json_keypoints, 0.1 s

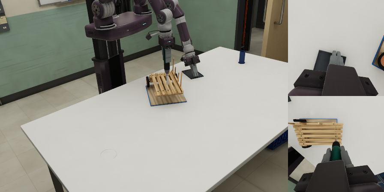R 485 -188 274, 1 2 -100, 81 -59 0, 31. L 458 196 23, 43 -24 -87, -49 -87 0, 2. Base. Camera 1249 -1344 794, -56 69 -47, 80 60 -8
{"right": {"points": [484.4, -190.1, 394.1, 464.8, -173.2, 274.2, 505.9, -203.4, 274.0]}, "left": {"points": [406.0, 225.7, 127.0, 452.6, 186.9, 22.9, 463.4, 206.1, 22.9]}, "base": [0.0, 0.0, 0.000]}

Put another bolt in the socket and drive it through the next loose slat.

{"right": {"points": [483.0, -189.9, 395.3, 467.8, -175.5, 275.4, 500.7, -199.7, 275.2]}, "left": {"points": [404.0, 222.0, 142.2, 449.3, 182.0, 37.8, 460.3, 203.8, 37.1]}, "base": [-0.1, -0.2, 0.000]}
